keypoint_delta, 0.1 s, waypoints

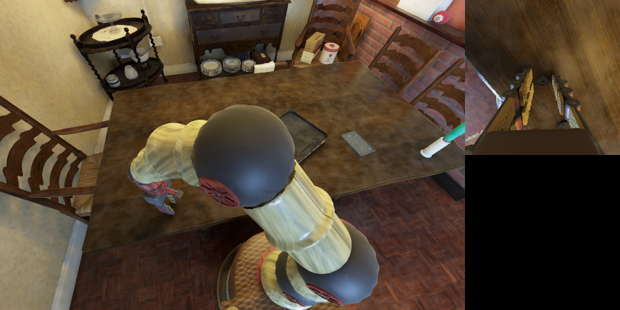R -248 734 268, 0 100 0, 25 0 97, 33. Base. Camera 1524, 0 82 58, 100 0 0

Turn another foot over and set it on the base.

R500509499499500502500500501 B500501500
